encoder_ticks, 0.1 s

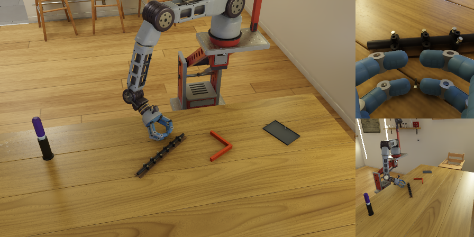R joints 64 79 83 -109 -63 110, 640 -398 21, 70 50 -52, 58 -81 0, 11, tips 18 -14 130, 18 13 130, -18 13 130, -18 -13 130. Torso joints 531. Base. Camera 1802 -615 1125, -75 17 -64, 22 98 1
2774,2944,2991,803,1326,3304,11,18,-14,130,18,13,130,-18,13,130,-18,-13,130,531,0,0,2048

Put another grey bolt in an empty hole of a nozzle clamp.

2774,2948,2987,803,1326,3303,12,18,-14,130,18,14,131,-18,14,131,-18,-14,131,531,0,0,2048
